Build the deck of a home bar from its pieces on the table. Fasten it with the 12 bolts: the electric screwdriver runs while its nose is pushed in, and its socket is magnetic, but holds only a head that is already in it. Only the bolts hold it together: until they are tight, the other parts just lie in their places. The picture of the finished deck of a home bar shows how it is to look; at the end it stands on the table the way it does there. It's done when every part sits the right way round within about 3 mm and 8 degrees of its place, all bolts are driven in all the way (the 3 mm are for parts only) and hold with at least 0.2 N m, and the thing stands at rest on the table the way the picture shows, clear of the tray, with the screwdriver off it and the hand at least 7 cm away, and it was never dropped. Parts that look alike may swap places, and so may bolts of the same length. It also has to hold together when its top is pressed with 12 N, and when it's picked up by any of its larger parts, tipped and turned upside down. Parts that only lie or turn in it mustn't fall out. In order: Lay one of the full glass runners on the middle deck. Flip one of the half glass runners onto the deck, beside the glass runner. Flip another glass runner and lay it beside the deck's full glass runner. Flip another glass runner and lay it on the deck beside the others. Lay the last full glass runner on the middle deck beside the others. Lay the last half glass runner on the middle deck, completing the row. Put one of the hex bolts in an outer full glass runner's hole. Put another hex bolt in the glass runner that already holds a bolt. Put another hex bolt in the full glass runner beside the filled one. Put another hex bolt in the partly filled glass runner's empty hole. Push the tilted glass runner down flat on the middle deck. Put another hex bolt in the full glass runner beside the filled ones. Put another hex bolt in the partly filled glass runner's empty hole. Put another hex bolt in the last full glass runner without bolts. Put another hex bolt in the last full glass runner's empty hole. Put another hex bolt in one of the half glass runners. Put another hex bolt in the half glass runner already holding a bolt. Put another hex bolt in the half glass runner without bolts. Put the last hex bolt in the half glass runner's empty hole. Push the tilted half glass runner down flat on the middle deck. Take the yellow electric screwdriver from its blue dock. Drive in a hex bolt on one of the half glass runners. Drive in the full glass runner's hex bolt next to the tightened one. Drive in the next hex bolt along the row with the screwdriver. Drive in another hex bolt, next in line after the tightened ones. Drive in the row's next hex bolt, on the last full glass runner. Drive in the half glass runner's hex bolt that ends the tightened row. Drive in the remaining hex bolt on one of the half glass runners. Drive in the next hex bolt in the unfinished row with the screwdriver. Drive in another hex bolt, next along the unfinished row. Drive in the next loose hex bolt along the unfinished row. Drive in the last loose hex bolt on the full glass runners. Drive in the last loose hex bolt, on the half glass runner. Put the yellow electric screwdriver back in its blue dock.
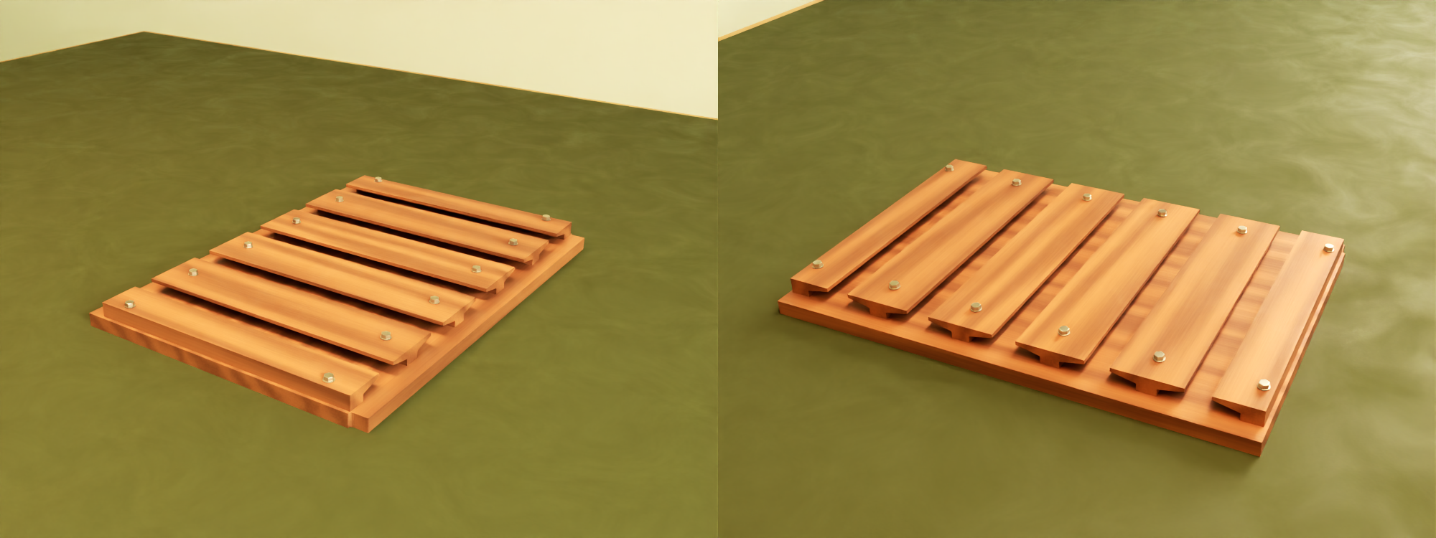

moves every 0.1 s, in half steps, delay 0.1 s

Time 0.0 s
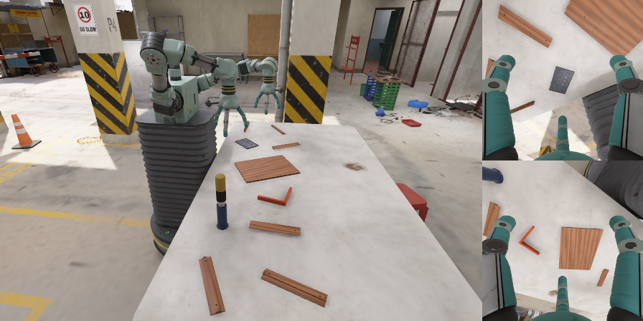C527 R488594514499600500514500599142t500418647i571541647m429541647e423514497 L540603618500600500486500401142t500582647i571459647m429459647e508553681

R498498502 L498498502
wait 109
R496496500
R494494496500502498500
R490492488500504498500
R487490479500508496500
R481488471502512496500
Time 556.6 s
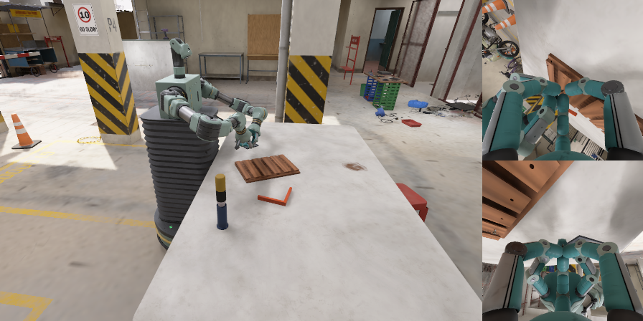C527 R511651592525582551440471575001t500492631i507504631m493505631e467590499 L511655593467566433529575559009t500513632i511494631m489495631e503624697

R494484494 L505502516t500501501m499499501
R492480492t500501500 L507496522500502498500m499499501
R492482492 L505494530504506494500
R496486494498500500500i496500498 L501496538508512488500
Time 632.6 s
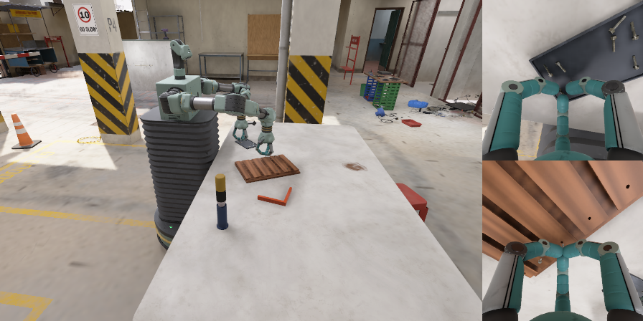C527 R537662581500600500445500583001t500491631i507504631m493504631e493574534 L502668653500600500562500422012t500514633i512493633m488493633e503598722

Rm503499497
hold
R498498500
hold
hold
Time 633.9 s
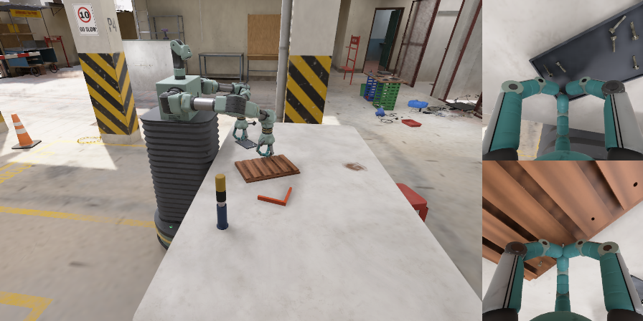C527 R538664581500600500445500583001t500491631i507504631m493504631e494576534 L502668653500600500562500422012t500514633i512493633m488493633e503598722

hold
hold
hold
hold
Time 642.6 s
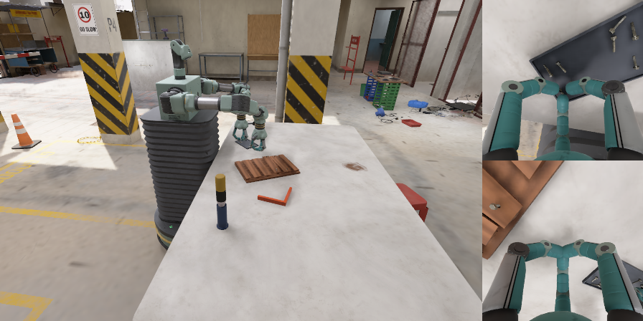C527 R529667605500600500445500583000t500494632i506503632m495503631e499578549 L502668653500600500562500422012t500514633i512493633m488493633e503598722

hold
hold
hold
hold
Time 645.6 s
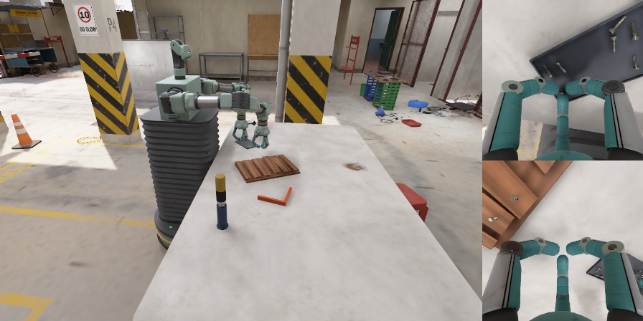C527 R533661606500600500445500583012t500486632i512507633m488507633e499575551 L502668653500600500562500422012t500514633i512493633m488493633e503598722

R501470518
hold
hold
hold
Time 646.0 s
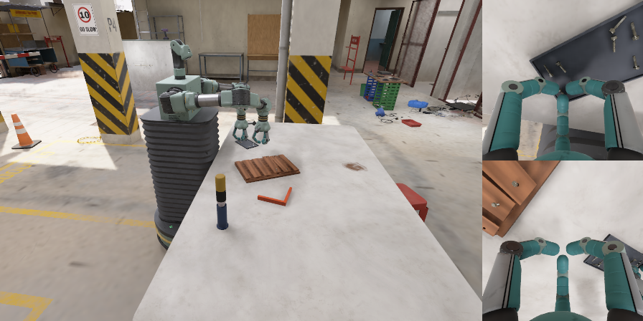C527 R534656610500600500445500583012t500486632i512507633m488507633e499572554 L502668653500600500562500422012t500514633i512493633m488493633e503598722

R498496500
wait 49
Rt500499500m499500500
R498492496
R498484492i501500500
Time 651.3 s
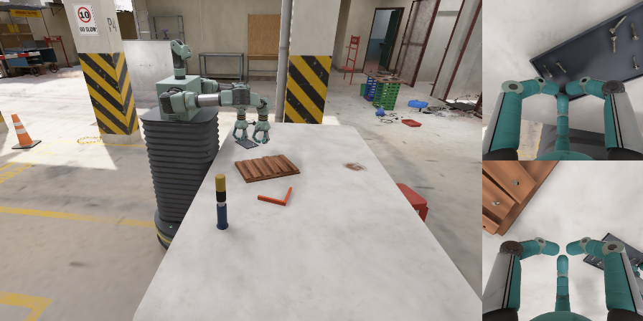C527 R534655610500600500445500583012t500486632i512507633m488507633e499572554 L502668653500600500562500422012t500514633i512493633m488493633e503598722

R501476480t500496500i504502500m496502500
R505468464t500499500i501501500m499501500
R510466440t500492500i507504500m493505500
R515464415t500495500i504502500m496503500
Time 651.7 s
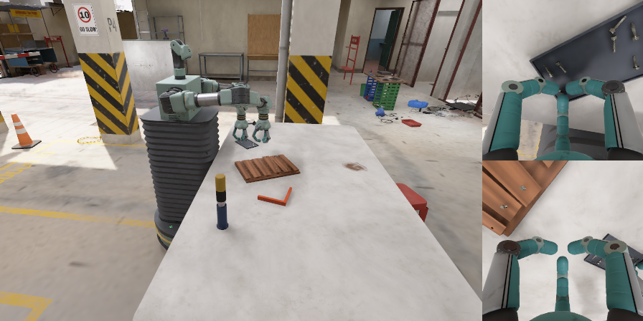C527 R534652607500600500445500583017t500483632i515509633m485508633e499570552 L502668653500600500562500422012t500514633i512493633m488493633e503598722

R518468393t500492500i507504500m493504500
R523472379t500493500i506504500m494503500
R523476381t500495500i505503500
R524482391
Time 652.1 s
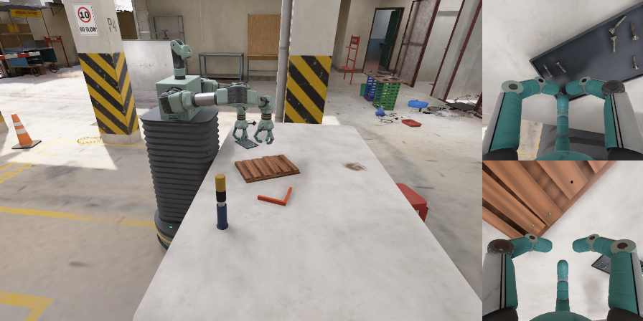C527 R538648592500600500445500583035t500474632i522513633m478513633e495566542 L502668653500600500562500422012t500514633i512493633m488493633e503598722

R519484411
R515488431
R508490454
hold
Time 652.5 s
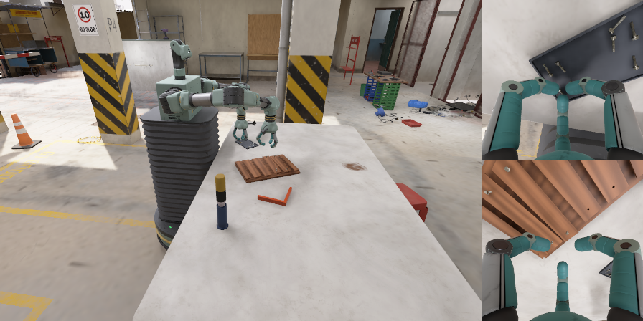C527 R541646578500600500444500583039t500472632i524514633m476514633e492565533 L502668653500600500562500422012t500514633i512493633m488493633e503598722

R500496488
hold
hold
hold
hold
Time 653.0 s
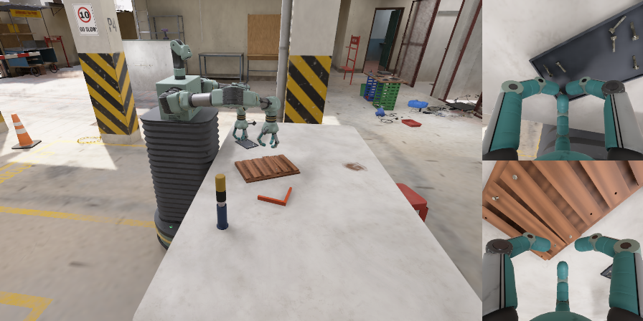C527 R541646576500600500445500583039t500472632i524514633m476514633e491565531 L502668653500600500562500422012t500514633i512493633m488493633e503598722

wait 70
R498498498500496500500t500499500i501501500m499501500
R498498496500490500500
R496500492500480500500t500497500i503502500m497502500
R496502488500466500500
R497504484500450500500t500495503i505502503m495503503
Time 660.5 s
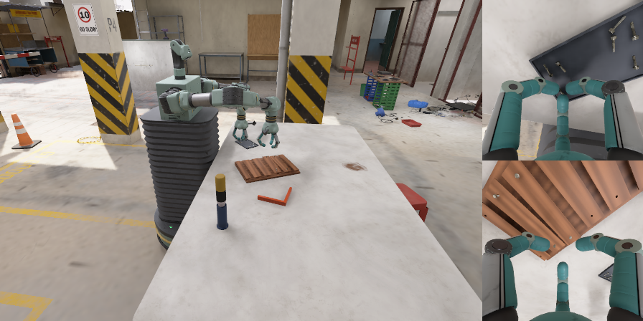C527 R541646576500600500440500580043t500470632i526515633m475515633e491565531 L502668653500600500562500422012t500514633i512493633m488493633e503598722

R497506478500436500500t500496503m496502503
R497508476500426500500t500495505i505503505m495503505
R497510472500420500500t500496504
R497512472500416500500i503502503m497502503
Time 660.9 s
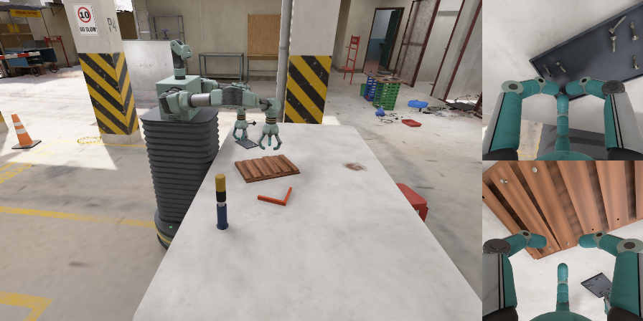C527 R541647573499600500417500556055t500465637i531518637m469518637e490565530 L502668653500600500562500422012t500514633i512493633m488493633e503598722

R497512472500416500500
R497512474500416500500m499500501
R497512474500416500500m500500501
R497512476500420500500
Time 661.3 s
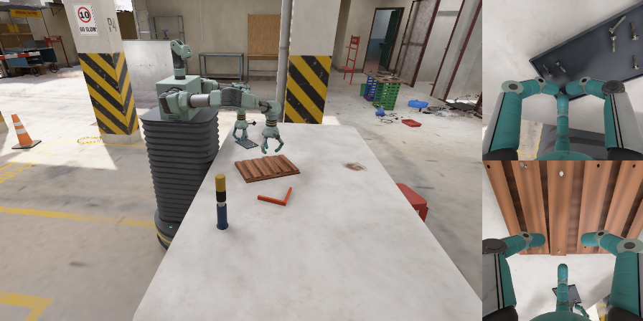C527 R541649569499600500401499516059t500463639i533519639m467519639e489566528 L502668653500600500562500422012t500514633i512493633m488493633e503598722

R495510476500428500500t500499501
R495506480500440500500
R495504486500456498500
R496502490500470498500
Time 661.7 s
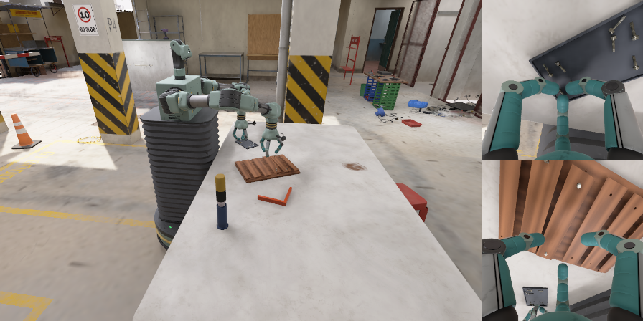C527 R541651565499600500402499479060t500462640i533519639m467519640e488567526 L502668653500600500562500422012t500514633i512493633m488493633e503598722

hold
R498498498500492500500
hold
hold
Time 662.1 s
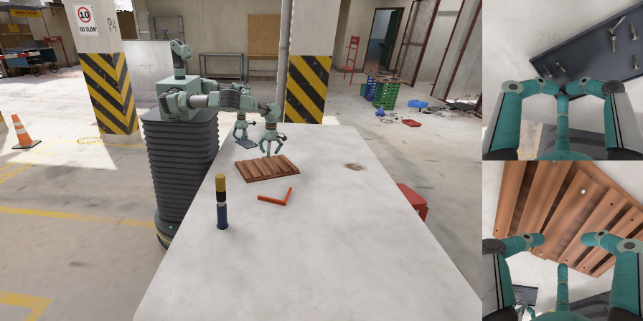C527 R541652564500600500405500469060t500462640i533519639m467519640e488567525 L502668653500600500562500422012t500514633i512493633m488493633e503598722

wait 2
Rt500499501i501500501m499500501
Rt500490505i508504505m492504505
Rt500475509i521512509m479512509
Rt500467507i531518507m469518507
Rt500468502i529517502m471517502
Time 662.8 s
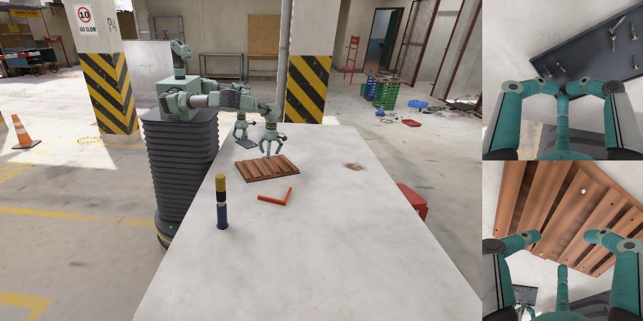C527 R541652564499600500405499469093t500444647i547527647m453527647e488567525 L502668653500600500562500422012t500514633i512493633m488493633e503598722

Rm482511498
Rt500491498
Rt500497499
hold
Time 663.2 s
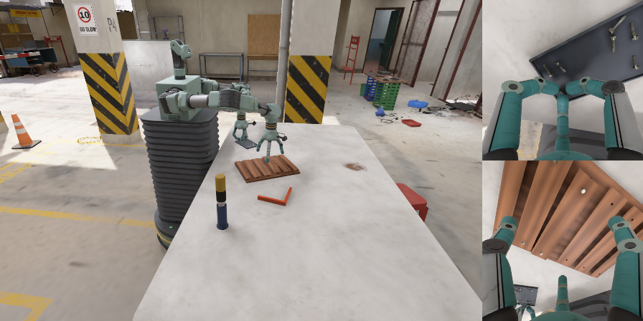C527 R541652564499600500405499469142t500419647i570540647m430541647e488567525 L502668653500600500562500422012t500514633i512493633m488493633e503598722

Rt500505500i497498500m503498500
Rt500513500i490494500m510494500
hold
Rt500509499i491495499m509495499
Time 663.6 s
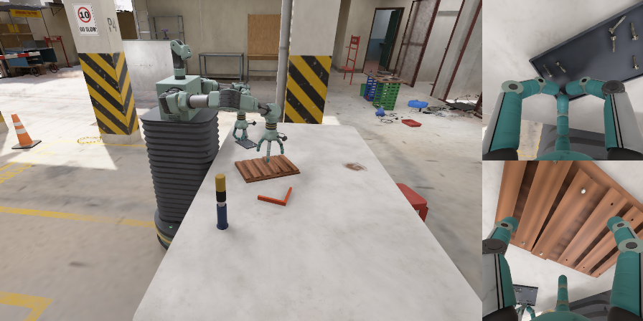C527 R541652564499600500405499469136t500424647i566538647m434538647e488567525 L502668653500600500562500422012t500514633i512493633m488493633e503598722

Rt500506499i491495499m509495499
Rt500505500i491495500m509494500
Rt500505500i490494500m510494500
Rt500506500i490494500m510494500
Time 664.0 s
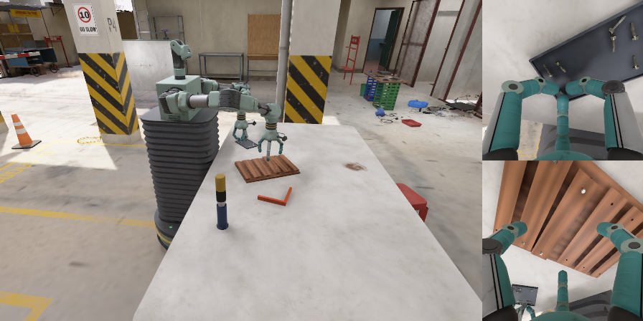C527 R541652564499600500405499469108t500436647i553530647m447530647e488567525 L502668653500600500562500422012t500514633i512493633m488493633e503598722

Rt500508500i490494500m510494500
Rt500508500i490494500m510494500
Rt500508500i490494500m510494500
Rt500508500i491495500m509495500
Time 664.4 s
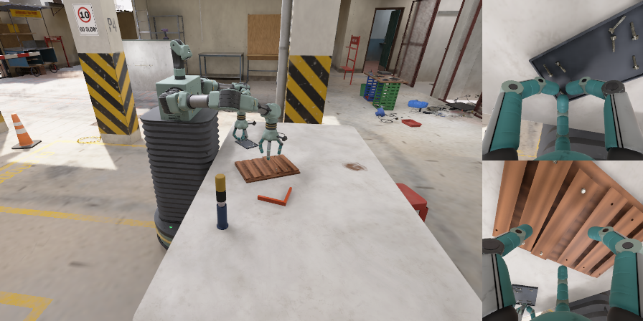C527 R541652564499600500405499469086t500444647i542524647m458524647e488567525 L502668653500600500562500422012t500514633i512493633m488493633e503598722

Rt500508500i495498500m504498500
Rt500511500i496498500m504498500
Rt500504500i499499500m501499500
Rt500508499i487492497m514492497
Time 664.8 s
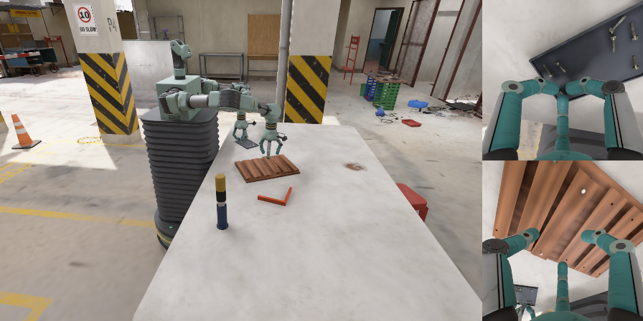C527 R541652564499600500405499469068t500454647i534520647m465520647e488567525 L502668653500600500562500422012t500514633i512493633m488493633e503598722

Rt500520495i472484489m528484489
Rt500533488i462478478m538478478
Rt500498501i511506503m489506503
hold
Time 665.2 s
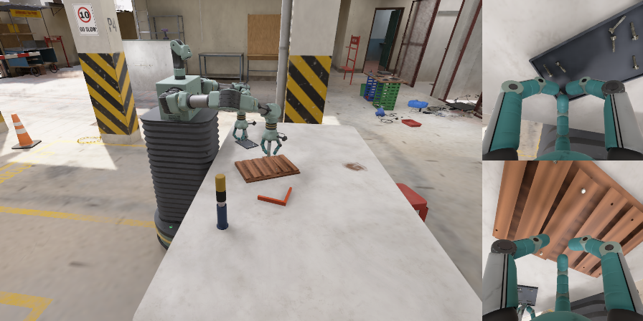C527 R541652564499600500405499469014t500476642i509505637m491505637e488567525 L502668653500600500562500422012t500514633i512493633m488493633e503598722

hold
hold
Rt500499500
Ri501501500
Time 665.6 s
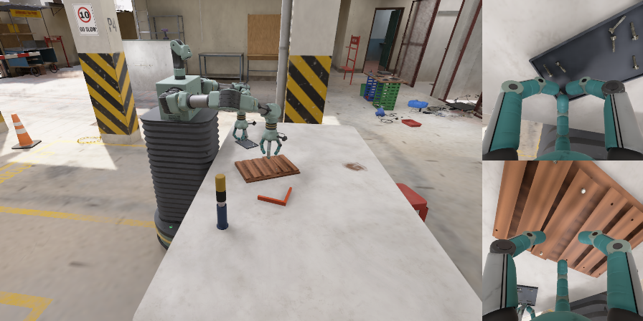C527 R541652564499600500405499469057t500462647i532518647m468518647e488567525 L502668653500600500562500422012t500514633i512493633m488493633e503598722

hold
Rt500499500
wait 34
R496498500t500496500i504503500m496503500
R490500502500500506500t500494500i505503500m495503500
R482506503498500512500t500496500i503502500m497502500
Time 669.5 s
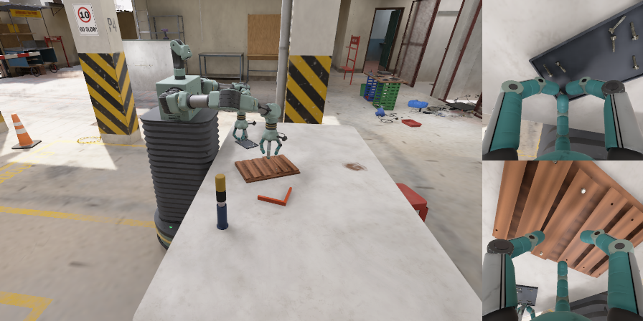C527 R541652564499600500405499469063t500460646i534520647m465520647e488567525 L502668653500600500562500422012t500514633i512493633m488493633e503598722

R472512507493500520500t500490500i509505500m491505500
R466520511491500528500t500496500i504502500m496502500
R463524513491500528500t500490500i510506500m490506500
R468526509491500526500t500485500i514508500m486508500
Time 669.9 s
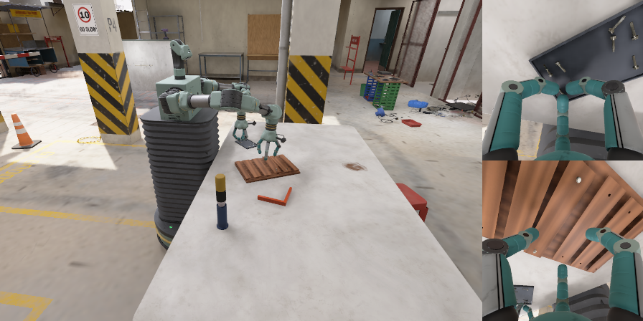C527 R536654565487599496406487469081t500451646i542524647m458524647e491568529 L502668653500600500562500422012t500514633i512493633m488493633e503598722

R474526507493500518500
R484524503
R490520502
R496514500
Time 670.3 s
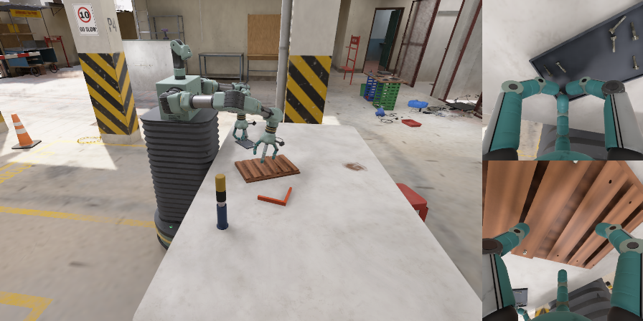C527 R533658566480598494407479470108t500437646i554531647m446531647e492570532 L502668653500600500562500422012t500514633i512493633m488493633e503598722

hold
hold
hold
hold
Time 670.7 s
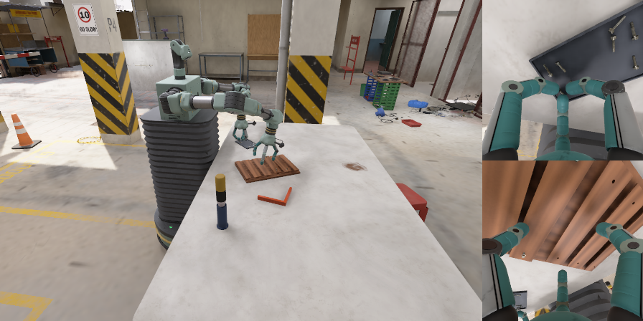C527 R533660566479598493407478470109t500437646i554531647m446531647e493571533 L502668653500600500562500422012t500514633i512493633m488493633e503598722

hold
hold
hold
R498498500
hold
hold
hold
R498498500
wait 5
R498500500
R498502500
R498504500
R498504502
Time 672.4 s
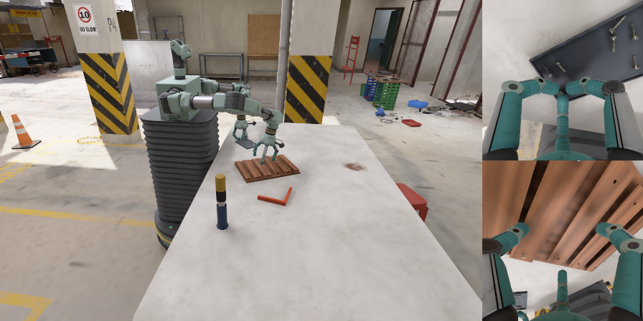C527 R533660566479598493407478470109t500437646i554531647m446531647e493572533 L502668653500600500562500422012t500514633i512493633m488493633e503598722

R498504500
R498506500
R498506500
R498506500
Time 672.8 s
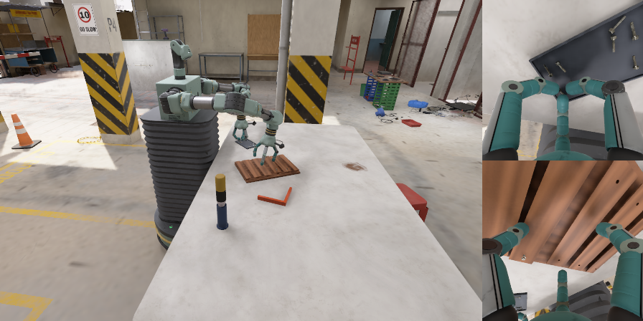C527 R533661567479598493407478470109t500437646i554531647m446531647e493573533 L502668653500600500562500422012t500514633i512493633m488493633e503598722

R498502498
R500500494
hold
R498498492
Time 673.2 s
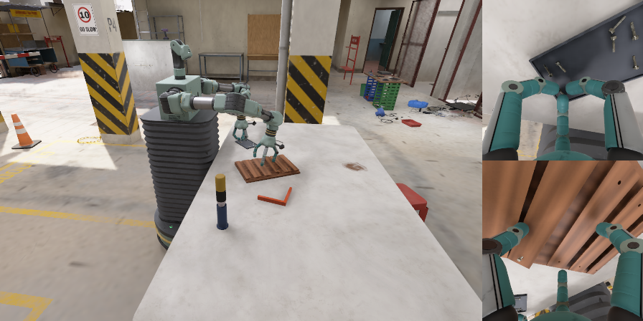C527 R533662566479598493407478470109t500437646i554531647m446531647e493573533 L502668653500600500562500422012t500514633i512493633m488493633e503598722

R498498492
R498498492
R498498492
R498498492
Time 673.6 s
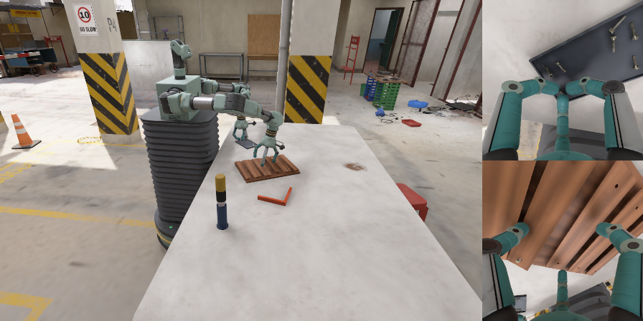C527 R534662565479598493407478470109t500437646i554531647m446531647e493573533 L502668653500600500562500422012t500514633i512493633m488493633e503598722

R496498494
R494498496
R492498496
R490498498
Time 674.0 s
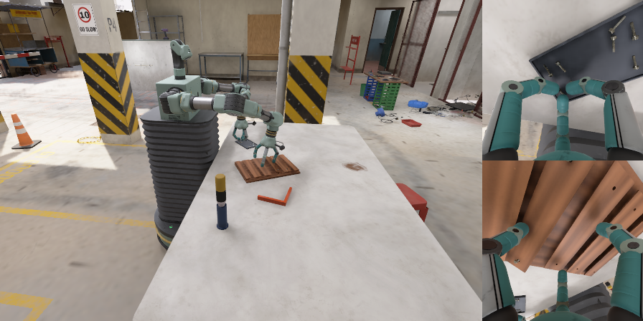C527 R533662564479598493407478470109t500437646i554531647m446531647e493573532 L502668653500600500562500422012t500514633i512493633m488493633e503598722

R490498496
R490498498
R490496498
R490496498
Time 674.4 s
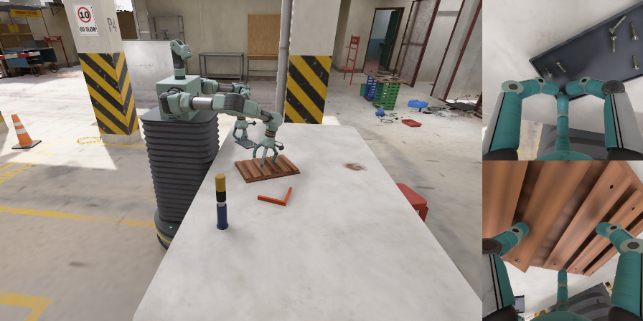C527 R532662564480598493407478470110t500437646i554531647m446531647e492573531 L502668653500600500562500422012t500514633i512493633m488493633e503598722

Re502496504
R494494498
hold
R494492500
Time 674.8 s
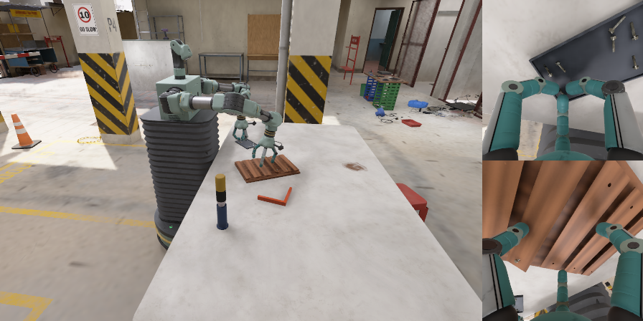C527 R532662564480598493407479470110t500437646i554531647m446531647e492572531 L502668653500600500562500422012t500514633i512493633m488493633e503598722

R496492500
R496490500
R498490498
R496490500
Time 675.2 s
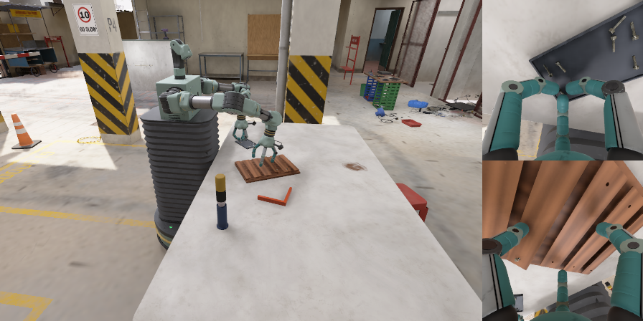C527 R531661564480598493407478470110t500437646i554531647m446531647e492571531 L502668653500600500562500422012t500514633i512493633m488493633e503598722

R496484500
R496474500t500504500i499500500m501500500
R502466500502500498500t500505500i498499500m503499500
R508462500502500494500t500515500i485491500m515491500
